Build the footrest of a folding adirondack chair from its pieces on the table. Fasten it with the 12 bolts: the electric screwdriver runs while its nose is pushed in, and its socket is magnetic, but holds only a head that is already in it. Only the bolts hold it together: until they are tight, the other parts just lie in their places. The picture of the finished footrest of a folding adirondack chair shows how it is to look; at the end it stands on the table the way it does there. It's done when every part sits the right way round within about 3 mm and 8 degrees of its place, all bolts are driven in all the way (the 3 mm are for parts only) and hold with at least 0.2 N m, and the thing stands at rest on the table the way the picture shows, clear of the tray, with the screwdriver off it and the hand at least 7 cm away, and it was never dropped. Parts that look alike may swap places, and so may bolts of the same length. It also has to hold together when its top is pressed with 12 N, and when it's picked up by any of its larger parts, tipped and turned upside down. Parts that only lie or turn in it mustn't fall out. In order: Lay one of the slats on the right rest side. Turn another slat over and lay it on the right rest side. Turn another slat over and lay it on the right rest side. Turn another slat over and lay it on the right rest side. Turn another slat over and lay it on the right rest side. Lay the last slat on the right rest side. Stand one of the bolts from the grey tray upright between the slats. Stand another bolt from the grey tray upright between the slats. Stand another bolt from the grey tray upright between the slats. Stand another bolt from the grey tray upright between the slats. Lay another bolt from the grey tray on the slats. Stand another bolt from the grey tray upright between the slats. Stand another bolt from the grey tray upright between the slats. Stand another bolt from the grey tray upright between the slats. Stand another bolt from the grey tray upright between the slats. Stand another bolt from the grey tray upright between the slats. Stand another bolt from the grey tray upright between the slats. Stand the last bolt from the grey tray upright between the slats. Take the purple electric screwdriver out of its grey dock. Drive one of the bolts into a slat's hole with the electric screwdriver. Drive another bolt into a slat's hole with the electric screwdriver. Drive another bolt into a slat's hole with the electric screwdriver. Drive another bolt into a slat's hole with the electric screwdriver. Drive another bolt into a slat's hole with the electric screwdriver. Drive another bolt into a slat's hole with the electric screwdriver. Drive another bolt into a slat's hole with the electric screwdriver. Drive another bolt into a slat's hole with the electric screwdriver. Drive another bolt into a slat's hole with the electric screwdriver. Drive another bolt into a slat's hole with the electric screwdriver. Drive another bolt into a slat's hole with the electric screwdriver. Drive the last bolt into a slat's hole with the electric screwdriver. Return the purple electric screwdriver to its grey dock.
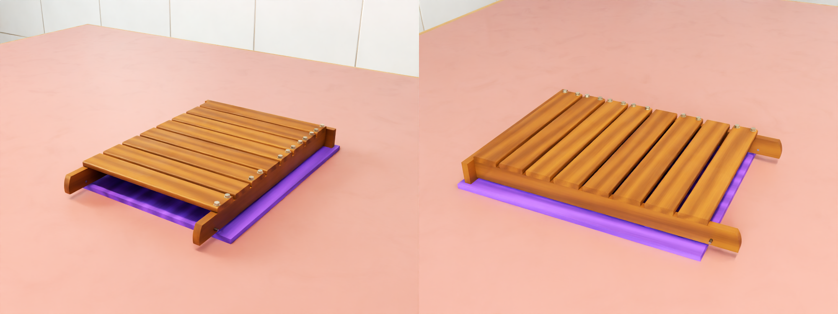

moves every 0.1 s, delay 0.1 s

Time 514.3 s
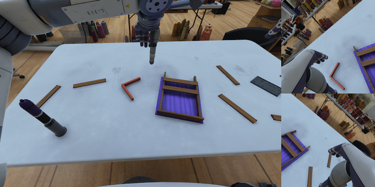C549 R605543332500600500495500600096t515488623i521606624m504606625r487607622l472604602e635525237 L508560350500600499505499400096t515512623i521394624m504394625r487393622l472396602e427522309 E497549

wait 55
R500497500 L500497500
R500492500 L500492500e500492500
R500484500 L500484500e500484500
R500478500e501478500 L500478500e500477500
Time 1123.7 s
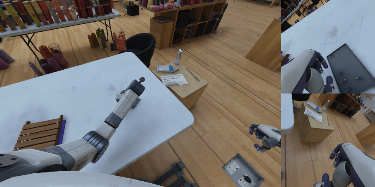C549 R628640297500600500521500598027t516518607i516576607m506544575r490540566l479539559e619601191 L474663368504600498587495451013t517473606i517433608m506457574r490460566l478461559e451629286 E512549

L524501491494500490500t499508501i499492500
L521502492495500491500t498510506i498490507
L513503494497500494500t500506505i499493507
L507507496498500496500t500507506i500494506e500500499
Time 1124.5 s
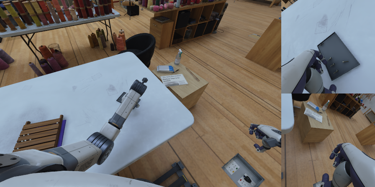C549 R628641297500600500521500598027t516518607i516576607m506544575r490540566l479539559e619601191 L484667363519598490585478452039t515491615i515416617m506457574r490460566l478461559e456629285 E512549

L500503505
L500501507
L500500508
L500500509
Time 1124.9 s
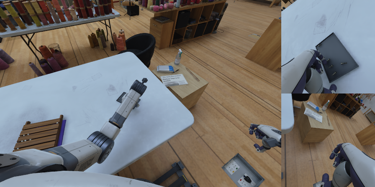C549 R628641297500600500521500598027t516518607i516576607m506544575r490540566l479539559e619601191 L484668366519598490585479452039t515490616i515416617m506457574r490460566l478461559e457628286 E512549

L500500509
L500500508
L500500508
L500500508
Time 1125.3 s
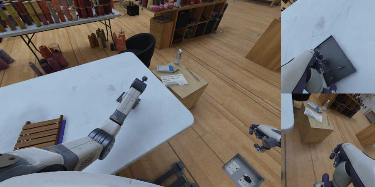C549 R628641297500600500521500598027t516518607i516576607m506544575r490540566l479539559e619601191 L484668369519598490585479452039t515490616i515416617m506457574r490460566l478461559e458626289 E512549

L500499508
L500498507
L500496504
L500493501
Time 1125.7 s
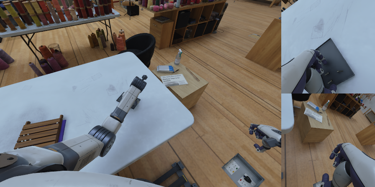C549 R628641297500600500521500598027t516518607i516576607m506544575r490540566l479539559e619601191 L484667372519598490585479452039t515490616i515416617m506457574r490460566l478461559e458625291 E512549

L500492498
L500494498
L500497499
hold
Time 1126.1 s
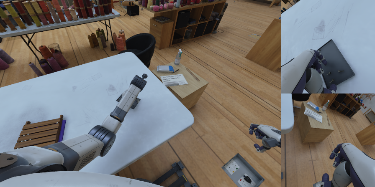C549 R628641297500600500521500598027t516518607i516576607m506544575r490540566l479539559e619601191 L484665371519598490585479452039t515490616i515416617m506457574r490460566l478461559e458625291 E512549

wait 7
L499500499t500496493i501504493
L497499499500500502500t500497500i501503500
L493499499501500503500t500493499i501506499m500500497r500499498l500500498
L488498499503500505500t500490498i501510498r500500497l501500497
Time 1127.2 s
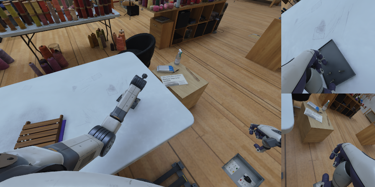C549 R628641297500600500521500598027t516518607i516576607m506544575r490540566l479539559e619601191 L484665371517598490586480452034t515487613i516419614m506457574r490460566l478461559e458625291 E512549

L484498498504500506500t500492496i500508496m500500497
L483498497504500507500t500493497i500506497m500500497r500500497l501499497
L483497496504500507500t500499499i500500499m500500497r500500497
L483497497503500507500t502492493i502507493m500500497l500500498
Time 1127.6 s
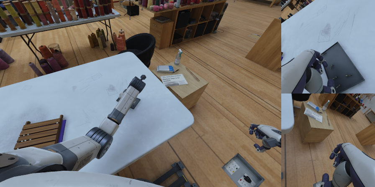C549 R628641297500600500521500598027t516518607i516576607m506544575r490540566l479539559e619601191 L477664370509599495587489451020t515477610i516429611m506456570r490460562l479460555e454627288 E512549

L484497497503500506500t502492493i502507493m500500497r500499497l500500498
L488497498503500504500t502490495i502510495m500500497l500500498
L491498499502500503500i501505499m500500497r500499497l500499498
L495499500501500502500i500504500m500500497l500499498
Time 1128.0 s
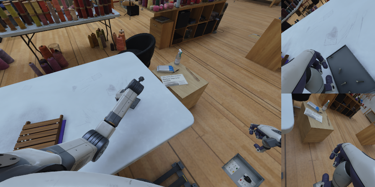C549 R628641297500600500521500598027t516518607i516576607m506544575r490540566l479539559e619601191 L472663370503600499587497451008t517469604i518436604m506456566r490459559l479460553e450628287 E512549

L498500500t500496499i500503500m500499498r500499498
Lt500496499i500504500l500499499
Lt501495499i501505500m500499499r500499499
Lt500505503i499497503m500501508r500501507l501502506
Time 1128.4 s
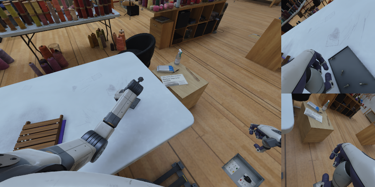C549 R628641297500600500521500598027t516518607i516576607m506544575r490540566l479539559e619601191 L470662370501600500587499451000t518463603i519442604m506456563r490458557l478459551e450629286 E512549

Lm500501508
Li499495503
Lr500500502
Lm500500502r500500502l500500502
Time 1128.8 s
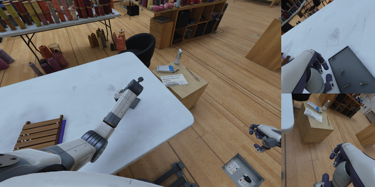C549 R628641297500600500521500598027t516518607i516576607m506544575r490540566l479539559e619601191 L470662370501600500587499451006t518468606i518438608m506457572r490459565l479461558e450629286 E512549

Lm500500502r500500502
Lm500500502l500500502
Lm500500502
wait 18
L500501501500497500500
L501502501500493501500t500499500i500501499
L503504503500487501500
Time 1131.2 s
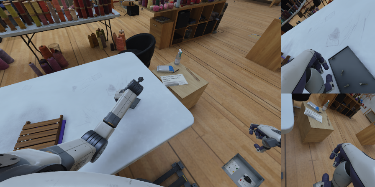C549 R628641297500600500521500598027t516518607i516576607m506544575r490540566l479539559e619601191 L470663370501600500588499453005t518468606i518438608m506457574r490459566l479461560e451628287 E512549

L505505504500482501500i500502500
L506506506500478501500t500499499i500502499e522486518
L507507506500476502500t500496498i501504498m500500498r500500498l500500498e518482523
L506507507500477502500t500495498i501505498m500500497r500500497e512479526
